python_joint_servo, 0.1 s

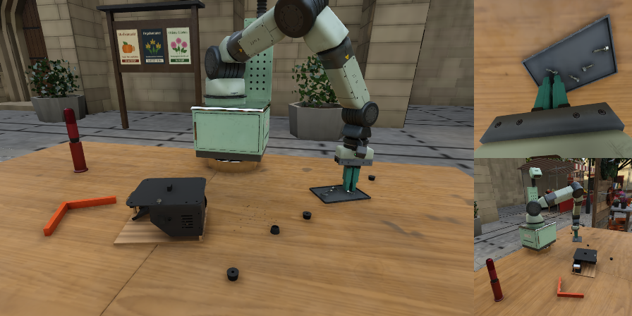R joints -43 67 38 104 -74 38 -60, 154 409 19, 3 0 -100, 16 -99 0, 8. Camera 934 229 353, -92 -21 -32, -22 97 0
arm.servo_j([-0.749, 1.173, 0.661, 1.823, -1.295, 0.661, -1.053])
arm.gripper.move(0.008)

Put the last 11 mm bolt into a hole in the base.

arm.servo_j([-0.748, 1.114, 0.632, 1.884, -1.327, 0.647, -0.970])
arm.gripper.move(0.000)
